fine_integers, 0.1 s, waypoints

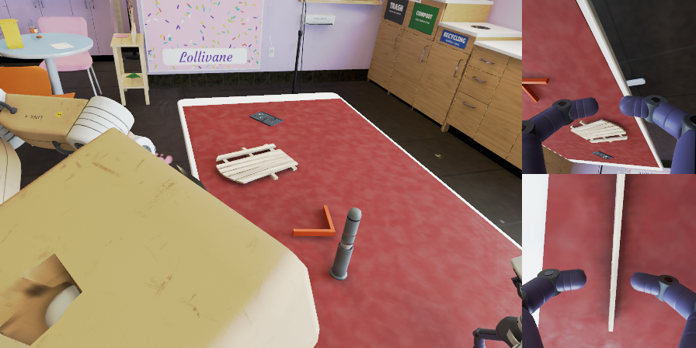R 530 -400 80, 0 0 -100, 52 85 0, 39, tips 0 -28 131, 0 27 130. L 401 292 240, 42 0 -91, -42 89 -19, 18, tips 0 17 130, 0 -17 131. Base. Camera -27 -133 758, 74 39 -56, 50 -86 6
53013,-40004,7972,8521,30214,35,3858,0,-2818,13051,0,2700,13048,40095,29233,23987,-6400,26367,-1428,1780,0,1740,13019,0,-1701,13057,0,0,0

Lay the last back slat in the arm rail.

53191,-39678,6707,8517,30216,33,2596,0,-2154,12794,0,1739,12743,40106,29287,23965,-6350,26396,-1562,1788,0,1740,13019,0,-1786,13075,-8,-48,3
